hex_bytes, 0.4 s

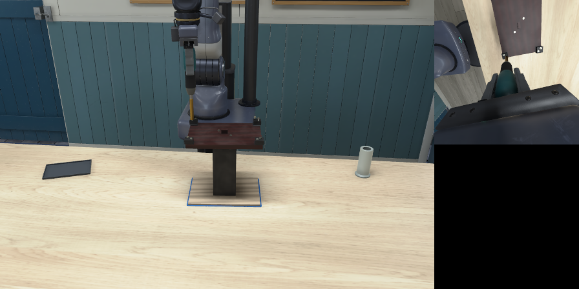R -78 289 1096, 0 100 1, 7 1 -100, 34. Base. Camera 649, 0 43 90, 100 1 0

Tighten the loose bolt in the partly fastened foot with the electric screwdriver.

800800800800800800FFF800800800
